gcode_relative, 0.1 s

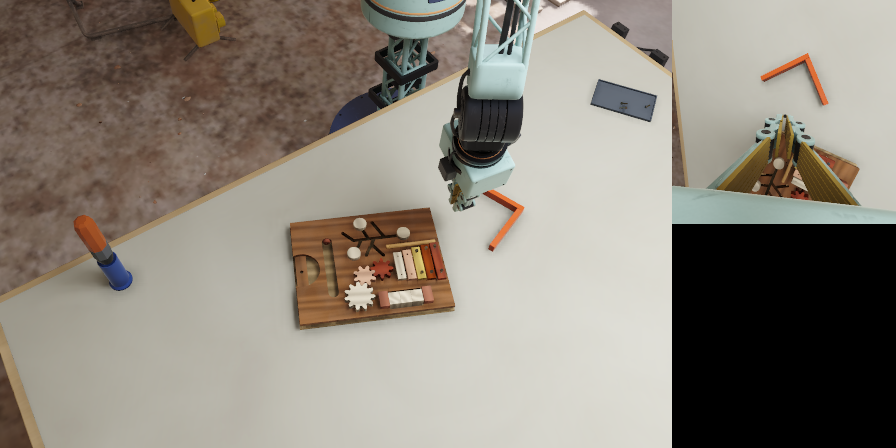R 626 -350 109, -16 16 -97, 96 -20 -20, 6. Base. Camera 1098 -937 1103, -47 29 -83, 54 84 -1

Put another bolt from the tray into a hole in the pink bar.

G91 G1 X1.8 Y-23.7 Z-0.8 A0.4 B-2.4 C2.1 S0.0
